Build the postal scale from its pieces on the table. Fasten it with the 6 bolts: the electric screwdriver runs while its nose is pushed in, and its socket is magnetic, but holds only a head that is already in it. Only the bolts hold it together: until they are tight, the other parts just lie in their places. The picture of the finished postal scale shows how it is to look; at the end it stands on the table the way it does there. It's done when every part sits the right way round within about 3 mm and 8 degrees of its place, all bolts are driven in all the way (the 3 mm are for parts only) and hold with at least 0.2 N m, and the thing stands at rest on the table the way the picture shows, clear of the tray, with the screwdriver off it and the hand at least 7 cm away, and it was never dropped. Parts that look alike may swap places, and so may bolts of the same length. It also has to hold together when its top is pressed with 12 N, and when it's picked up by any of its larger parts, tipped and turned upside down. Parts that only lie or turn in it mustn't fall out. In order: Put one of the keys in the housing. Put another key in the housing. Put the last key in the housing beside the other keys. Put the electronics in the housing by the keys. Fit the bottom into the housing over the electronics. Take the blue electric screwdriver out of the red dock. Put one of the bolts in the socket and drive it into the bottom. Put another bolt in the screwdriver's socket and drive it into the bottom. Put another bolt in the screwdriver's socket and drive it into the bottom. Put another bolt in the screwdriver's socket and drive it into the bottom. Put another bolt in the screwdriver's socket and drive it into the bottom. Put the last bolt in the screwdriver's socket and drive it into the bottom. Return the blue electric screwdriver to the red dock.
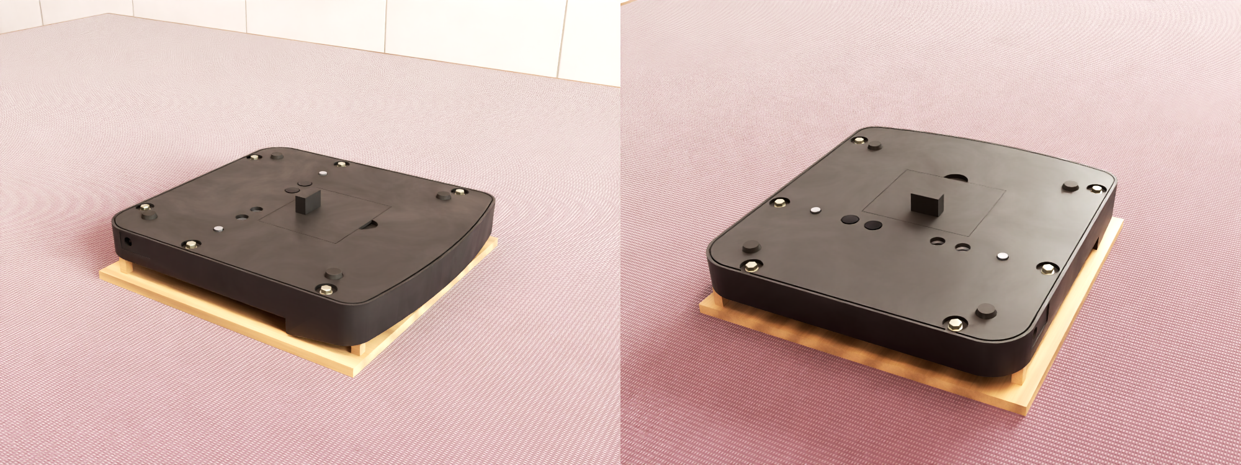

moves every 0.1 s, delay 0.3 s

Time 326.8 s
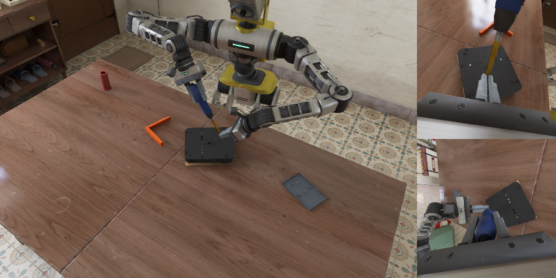C544 R496680484539583460415549519030e430640561 L517717477434569530541500591001e622673481

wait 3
L499500500
L500500500
L500500500
hold
L499501500
L500503500
L503506499
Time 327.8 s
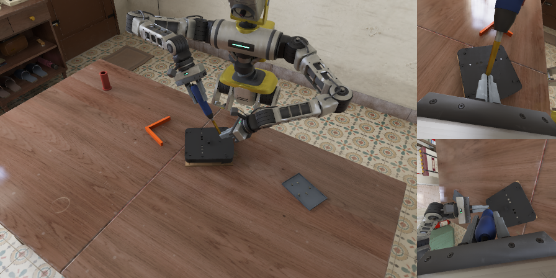C544 R497680484539583460415549518030e430640561 L517717477433568530541500591001e622673481

L504507498
L504508498
hold
L501501500500500500509
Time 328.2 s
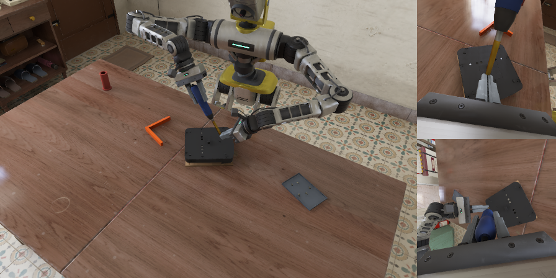C544 R497680484539583460415549518030e430640561 L518719477433568530541500591001e623674482

L501500500500500500509
L500500501500500500509
L500500501500500500509
L500500500500500500509
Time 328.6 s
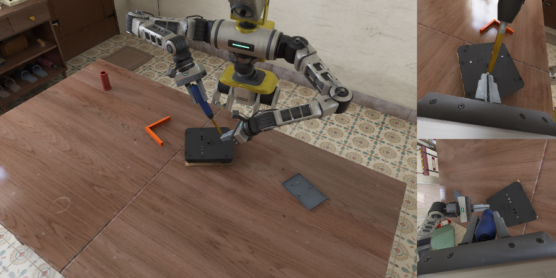C544 R497680484540583461415549518030e430640561 L518720476433568530541500591002e623674482

L500500500500500500509
L500500500
L500500500500500500509
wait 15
L500499500500500500490
L500496501
L500493502
